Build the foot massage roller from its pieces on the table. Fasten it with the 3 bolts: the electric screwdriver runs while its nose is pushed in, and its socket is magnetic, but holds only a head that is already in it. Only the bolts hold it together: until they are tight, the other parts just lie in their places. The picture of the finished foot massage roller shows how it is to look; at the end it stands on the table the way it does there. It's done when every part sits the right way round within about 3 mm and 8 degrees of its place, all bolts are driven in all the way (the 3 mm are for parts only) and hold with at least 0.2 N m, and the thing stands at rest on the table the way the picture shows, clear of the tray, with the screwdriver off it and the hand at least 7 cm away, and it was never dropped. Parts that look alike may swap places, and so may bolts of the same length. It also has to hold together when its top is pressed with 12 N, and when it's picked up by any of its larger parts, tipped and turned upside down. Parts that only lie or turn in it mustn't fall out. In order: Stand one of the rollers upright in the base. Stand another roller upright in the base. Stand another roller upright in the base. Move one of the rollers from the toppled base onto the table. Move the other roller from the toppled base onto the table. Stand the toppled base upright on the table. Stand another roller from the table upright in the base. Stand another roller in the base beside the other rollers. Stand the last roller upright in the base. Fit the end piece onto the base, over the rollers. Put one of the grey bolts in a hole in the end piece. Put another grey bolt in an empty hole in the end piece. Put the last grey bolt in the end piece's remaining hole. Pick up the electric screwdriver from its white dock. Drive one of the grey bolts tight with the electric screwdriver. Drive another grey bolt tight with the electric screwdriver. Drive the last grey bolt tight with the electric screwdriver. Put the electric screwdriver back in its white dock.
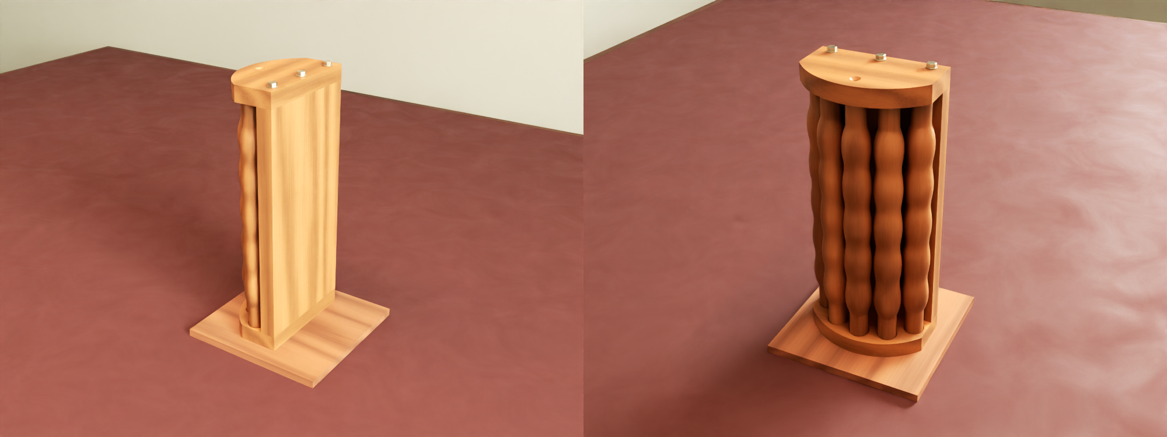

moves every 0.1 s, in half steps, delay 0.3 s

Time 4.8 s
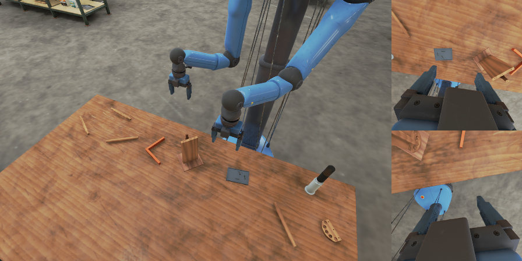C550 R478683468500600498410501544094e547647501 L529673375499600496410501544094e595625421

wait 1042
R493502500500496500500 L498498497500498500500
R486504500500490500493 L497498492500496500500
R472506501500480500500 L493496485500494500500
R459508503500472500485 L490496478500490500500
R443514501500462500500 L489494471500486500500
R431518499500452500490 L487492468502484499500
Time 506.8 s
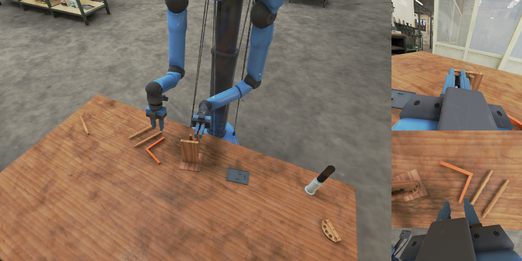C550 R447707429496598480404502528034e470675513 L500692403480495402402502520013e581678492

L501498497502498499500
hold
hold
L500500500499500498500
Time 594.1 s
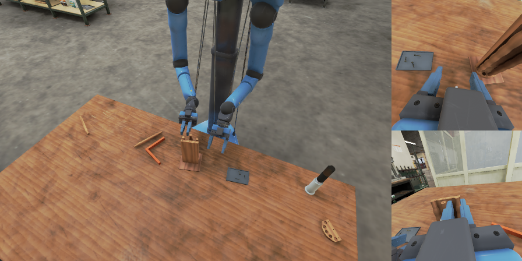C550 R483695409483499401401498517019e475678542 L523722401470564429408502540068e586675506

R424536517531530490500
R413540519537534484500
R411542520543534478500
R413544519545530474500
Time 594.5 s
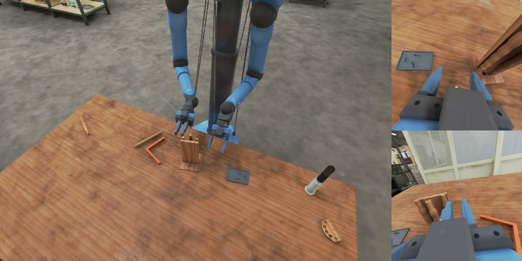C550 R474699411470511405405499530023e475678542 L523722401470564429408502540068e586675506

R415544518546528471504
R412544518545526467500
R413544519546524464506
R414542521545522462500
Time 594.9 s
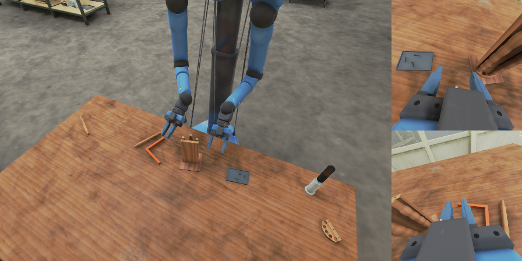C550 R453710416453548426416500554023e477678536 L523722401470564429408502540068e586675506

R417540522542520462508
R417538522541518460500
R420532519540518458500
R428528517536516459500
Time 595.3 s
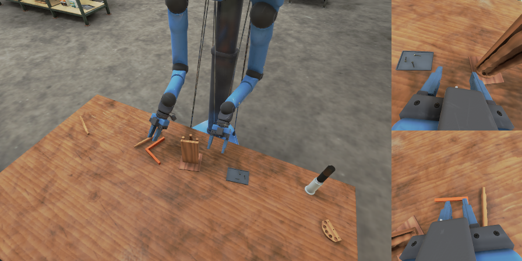C550 R433719420460580456426501568031e473677520 L523722401470564429408502540068e586675506

R437524513530514465500
R450516510524510471500
R465510508518508477505
R478506507512506485500
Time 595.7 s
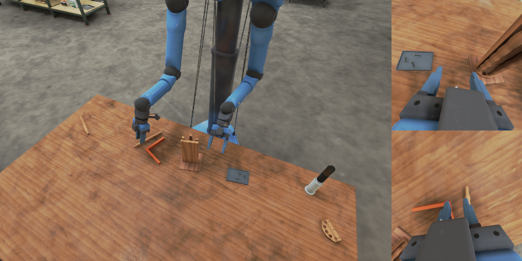C550 R417727424485598484436502577031e459669501 L523722401470564429408502540068e586675506

R488504503506502491500
hold
R498500501500500500505
hold
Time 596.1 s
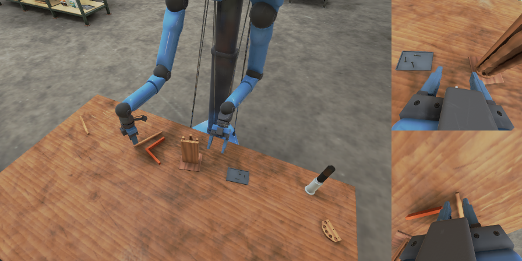C550 R410729425500600497440502580031e450663493 L523722401470564429408502540068e586675506

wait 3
R502498499500500500503
hold
R500500500
R500500500500500500494
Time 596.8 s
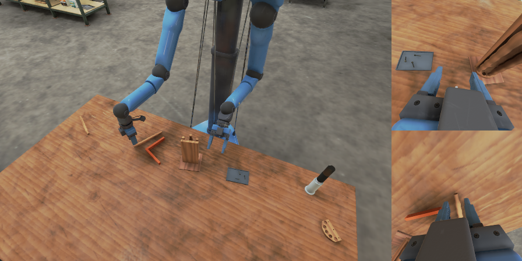C550 R409729425501600497440503580036e450663493 L523722401470564429408502540068e586675506

hold
hold
hold
hold
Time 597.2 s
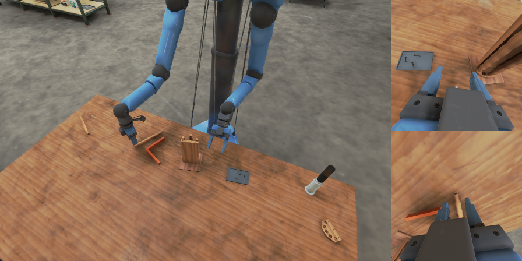C550 R409729425501600497440503580039e450663493 L523722401470564429408502540068e586675506

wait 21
R500502500
R500508500
R499520498
R498530497
R499536498
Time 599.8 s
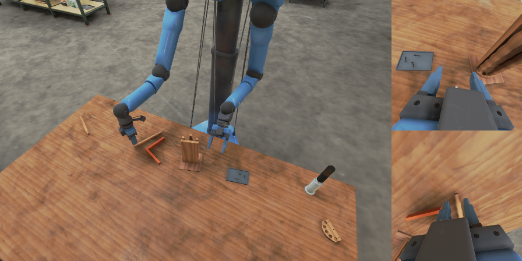C550 R409730425501600497440503580033e450663493 L523722401470564429408502540068e586675506

R499538498
R500532500
R500520500
R500512500
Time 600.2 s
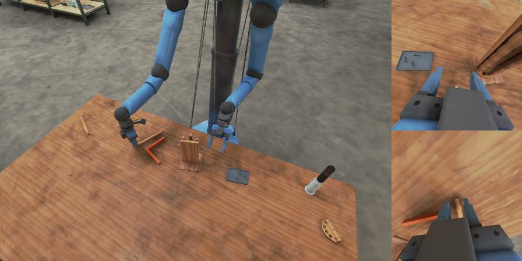C550 R409736424501600498440502580033e449662492 L523722401470564429408502540068e586675506

R500506500
R501502502
hold
hold
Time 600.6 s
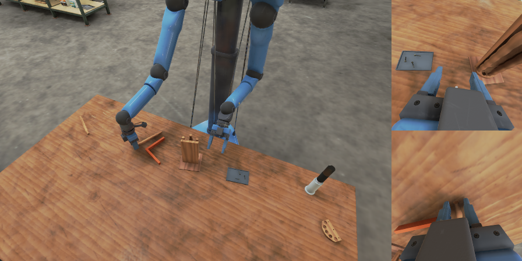C550 R409741424501600497440502580033e449661490 L523722401470564429408502540068e586675506

hold
R500500500500500500467
hold
hold
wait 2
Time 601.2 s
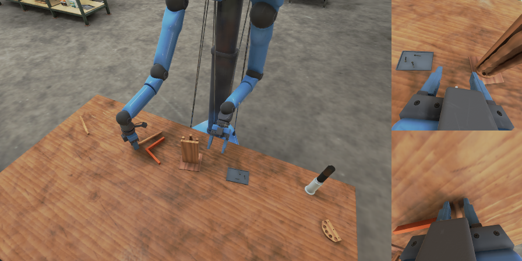C550 R409741425501600497440502580033e449661490 L523722401470564429408502540068e586675506

hold
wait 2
R500496500
R500490500
R502480499
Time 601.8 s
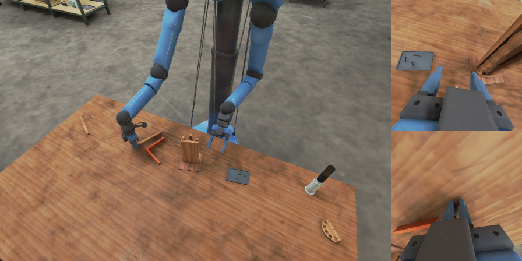C550 R409741425501600497440502580013e449661490 L523722401470564429408502540068e586675506

R500470500
R500468500
R500476500
R500488500
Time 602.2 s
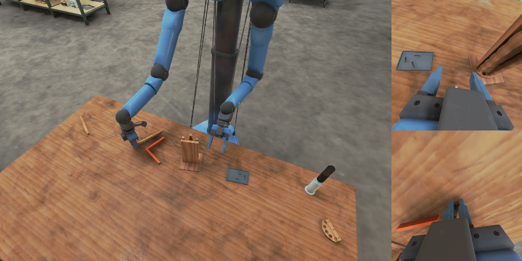C550 R409737424500600497440503580013e449662491 L523722401470564429408502540068e586675506

hold
hold
hold
R500498500
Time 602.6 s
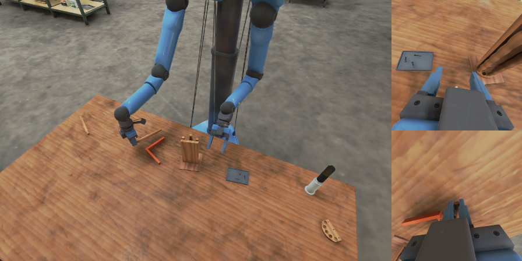C550 R409734424501600497440503580013e450662492 L523722401470564429408502540068e586675506

hold
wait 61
R501496502 L499500503502500499500
R504492502499496503500 L500500507
R509482504495488508500 L498502515503500498500
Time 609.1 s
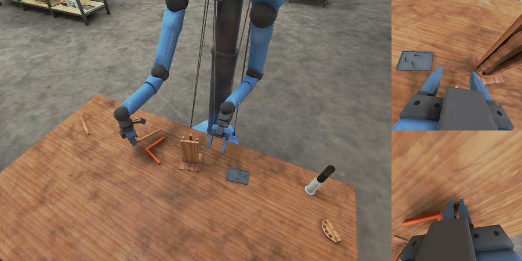C550 R409734424501600497440503580013e449662492 L523722401470564429408502540068e586675506

R517468504490482511500 L496504524505502497500
R525454506485474514500 L494504532508502497500
R534442509483464518500 L492506540510502496500
R544434510476458522500 L492506543511504495500
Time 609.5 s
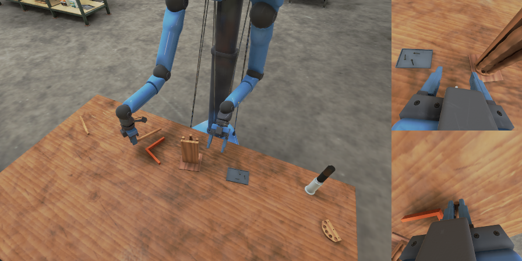C550 R410731425497600495435502576013e452664494 L523722404471566431408502540068e587675506

R551432510471454521500 L493506538510504496500
R556432507465454520500 L495504529508502497500
R560436502461454517500 L497504518
R566442499457454515500 L496502509502500499500
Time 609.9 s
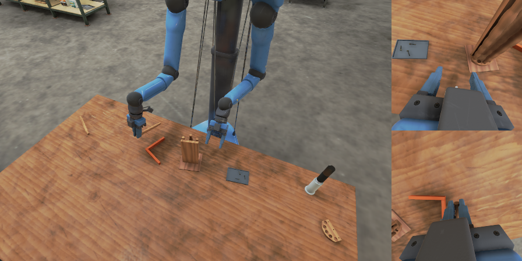C550 R420716427486595473414502551013e464674512 L521724413472572436409502542068e591674507

R567446498454456513500
R572452498451460509500
R575458495449462506500
R577462494447464502500
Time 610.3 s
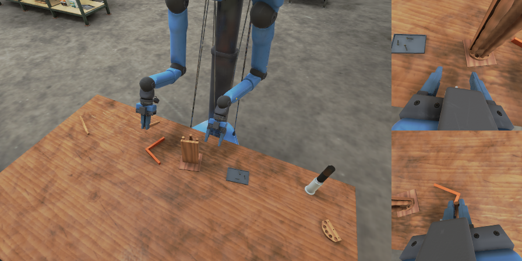C550 R432704427488582444403501523013e472677526 L520724415472573438409502542068e592674507

R577466494443468500500
R573474496443472496500
R569482497445476492500
R562488494450480491500
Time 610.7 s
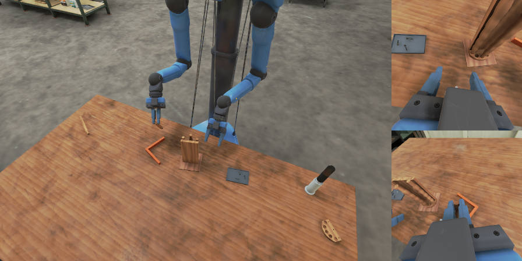C550 R451694427507550413400500492013e482677547 L520724415472573438409502542068e592674507

R557492493454484491500
R551498494456488490500
R546500495460490489500
R545500493463490490500
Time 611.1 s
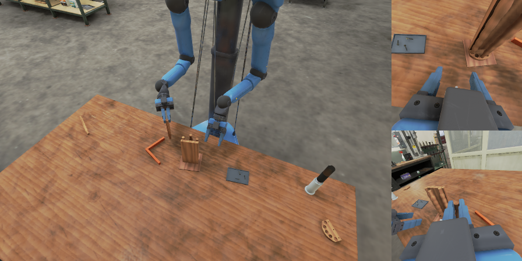C550 R465691426522514404403500477013e485676554 L520724415472573438409502542068e592674507

R542502492464492492500
R536504494469494491500
R531502493473496491500
R524502492477496493500
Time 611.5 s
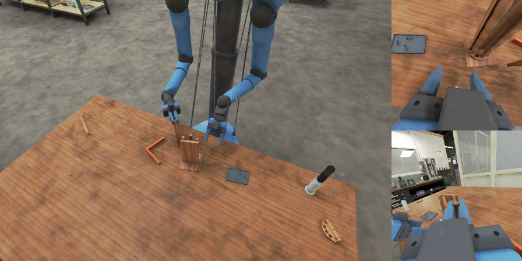C550 R474692424529485405404499471013e482676552 L520724415472573438409502542068e592674507

R516502495483498496500
R508502497492498498500
hold
R501498502500500500500
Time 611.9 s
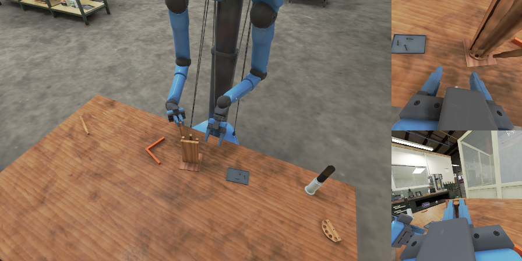C550 R480692423530467410405499469013e479677546 L520724415472573438409502542068e592674507

hold
R500500500
hold
hold
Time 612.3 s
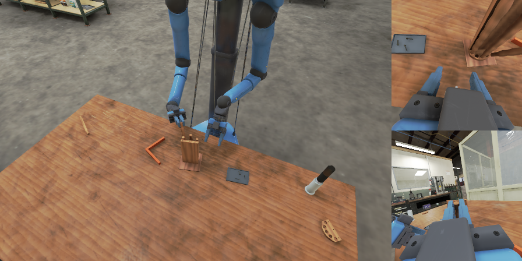C550 R480692423530466411405499469013e479677546 L520724415472573438409502542068e592674507

hold
hold
hold
hold
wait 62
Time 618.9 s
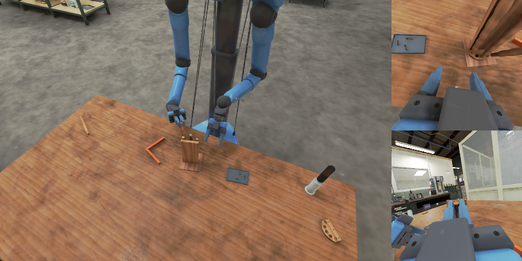C550 R480693423530467411405499469013e479677546 L520724415472573438409502542068e592674507

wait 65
R502502499
R504504495
R506506491
R506508491
R506510491
R505508492
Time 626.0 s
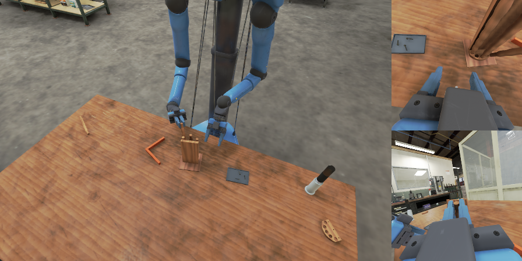C550 R481693422530466411405499469013e479677545 L520724415472573438409502542068e592674507

R502506496
R502506499
hold
R499502503
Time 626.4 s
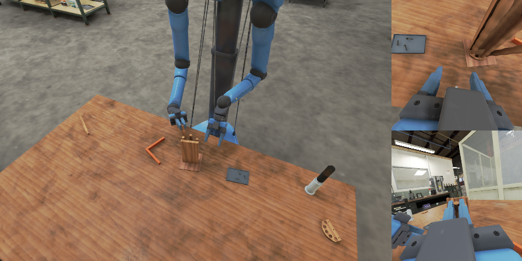C550 R482696420530467411405499469013e478678542 L520724415472573438409502542068e592674507

hold
hold
R498500501
R501498497503500501500
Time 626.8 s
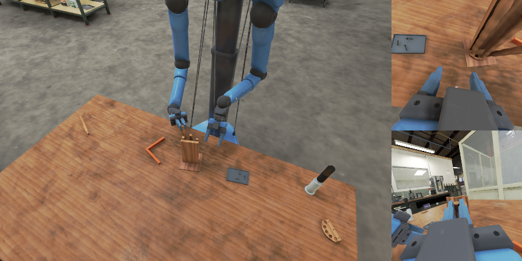C550 R482696420530467411405499469013e478678542 L520724415472573438409502542068e592674507

R503496489509500504500
R506494480515500505500
R507494474518500505500
R510496470521500508500
R513496468524500508500
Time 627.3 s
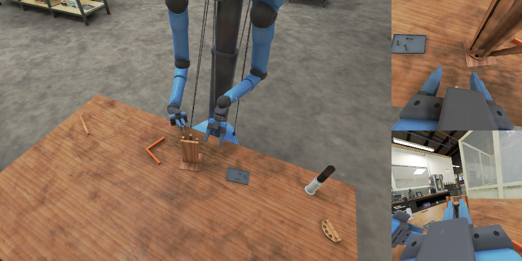C550 R482696419530470410405499468013e478678543 L520724415472573438409502542068e592674507

R512496466523500507500
R510498468520500506500
R508500471516502507500
R507504477512502504500
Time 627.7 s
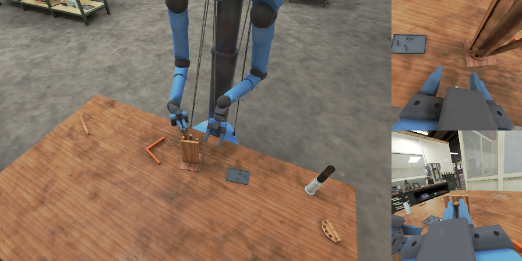C550 R484695413532486406405499468013e478678543 L520724415472573438409502542068e592674507

R505504485
R503500493503500501500
hold
R501500502
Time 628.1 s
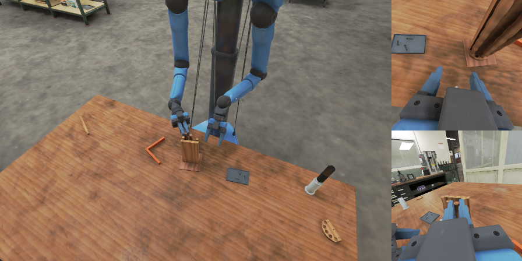C550 R486695406531499405405499469013e477678539 L520724415472573438409502542068e592674507

hold
hold
hold
hold
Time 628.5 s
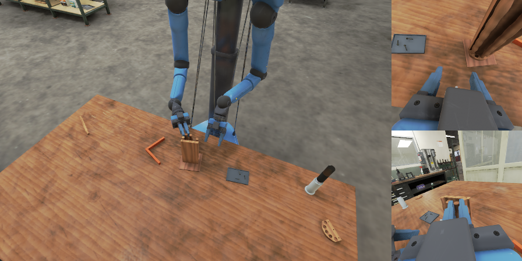C550 R487695406531500405405499469013e477678539 L520724415472573438409502542068e592674507

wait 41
R500500500500500500514
R500500500500500500503
hold
R498500501
R499500503
R496498509
R495498518
R492500524
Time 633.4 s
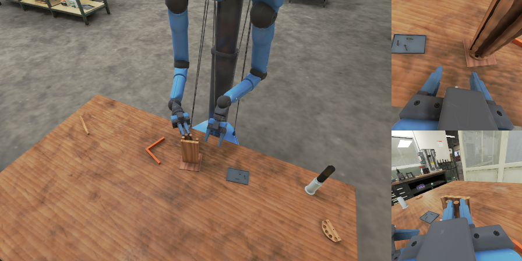C550 R486695406531500405405499469016e477678539 L520724415472573438409502542068e592674507

R491500527
R493500523
R495498515
R497498507
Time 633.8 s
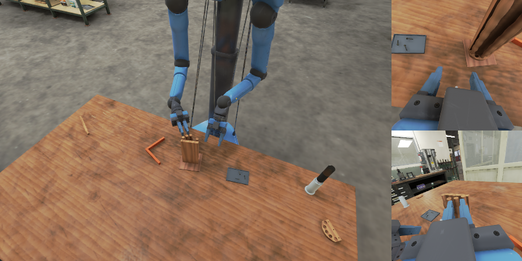C550 R485695410531500405405499469016e477678542 L520724415472573438409502542068e592674507

hold
hold
hold
hold
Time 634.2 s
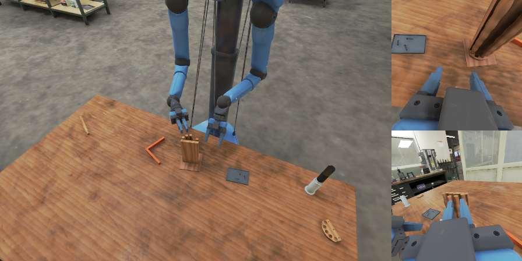C550 R484695413531500405405499469016e478677546 L520724415472573438409502542068e592674507

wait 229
R494500501 L498496501
R488502503504498502504 L498490501
R473504505509498504500 L496482500498502501500
R457506506512498504503 L494474501497502502500
R438510506518496505500 L490466504495500503500
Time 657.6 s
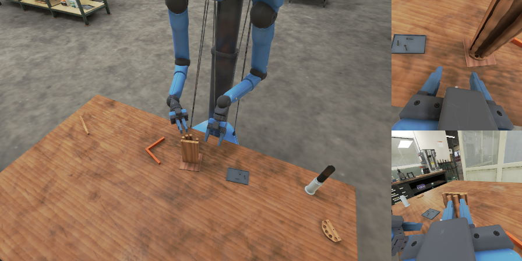C550 R483695413531500405405499469016e478677546 L520724415472573438409502542068e592674507

R421512510524494508500 L489460502494500501500
R408516511531494511500 L492464503494502501500
R397520513534494512503 L492468503495502503500
R395518514536494513500 L496478500
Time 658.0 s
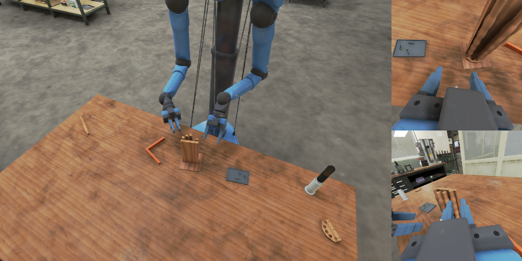C550 R470697415535515407406499465019e479678543 L518716416471571436410502543068e593674507

R398516514538494516505 L497486499
R396514515538494516500
R395514517538492516500
R395514517538492519500
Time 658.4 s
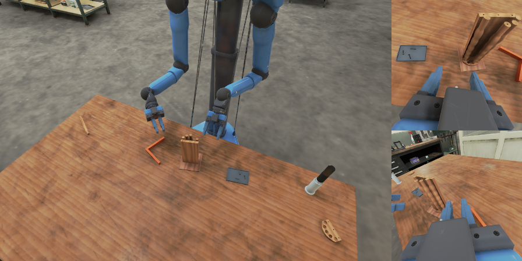C550 R450701418536538415408500461024e476678534 L517711416469569434410502544068e594674507

R396512518539492520503
R398512522539492520500
R396512523539492520500
R395512521539492520500
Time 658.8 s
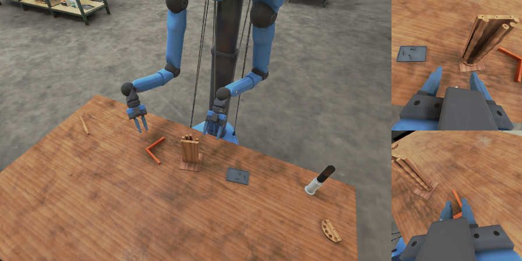C550 R427704422534565432410500455027e463676521 L517711416469569434410502544068e594674507

R393512518539492520504
R394512519538490523500
R394510524538490523500
R400508525535492523500
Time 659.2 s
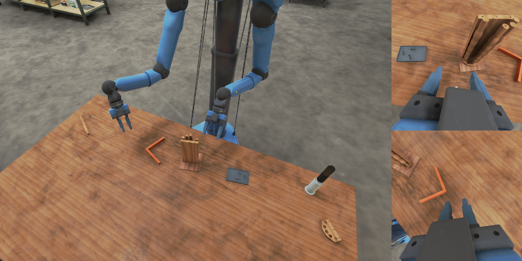C550 R400708427524588459413501450031e444666505 L517711416469569434410502544068e594674507

R408506520533492522500
R426506514527492521500
R443504507520494516505
R462502503514496510500
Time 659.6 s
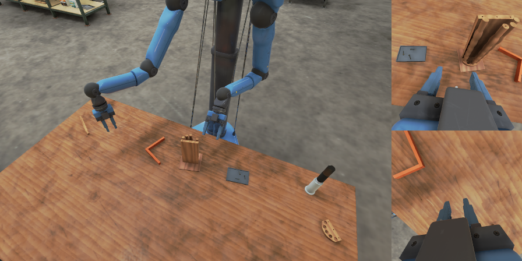C550 R380710432512598483416501446031e434657497 L517711416469569434410502544068e594674507

R478500502510496508500
R491500501
R497498499501498502497
hold
